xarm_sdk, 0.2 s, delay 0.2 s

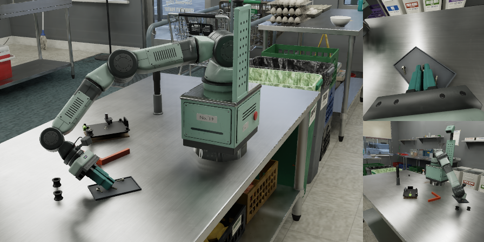R 195 427 21, -78 -19 -60, -24 97 0, 9. Camera -629 1469 713, 44 -83 -35, -88 -47 -2
arm.set_servo_cartesian([195.1, 427.1, 21.4, 180.0, -53.4, -166.3])
arm.set_gripper_position(77)

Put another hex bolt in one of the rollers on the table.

arm.set_servo_cartesian([194.3, 427.9, 22.5, 180.3, -52.8, -166.5])
arm.set_gripper_position(51)
